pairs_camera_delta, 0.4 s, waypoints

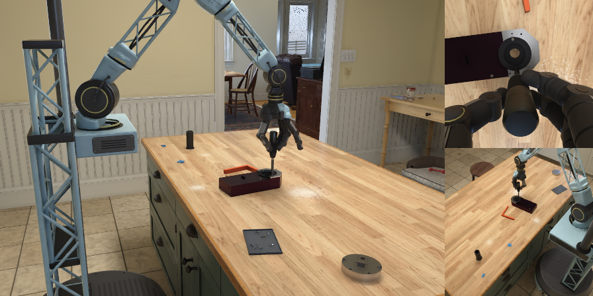R 206 -8 1629, 2 95 30, 96 -11 27, 17, tips 0 -22 175, 30 12 177, 0 18 178, -30 95 176. Camera 1362, 0 -96 -26

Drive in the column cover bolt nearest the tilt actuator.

position x=+0 y=-5 z=-1 rotation rx=-0.2 ry=+0.0 rz=+0.1 grip=-15 thumb thumb_x=+0 thumb_y=+20 thumb_z=-8 index index_x=+0 index_y=-11 index_z=-4 middle middle_x=+0 middle_y=-19 middle_z=-8 ring ring_x=+0 ring_y=+0 ring_z=+0
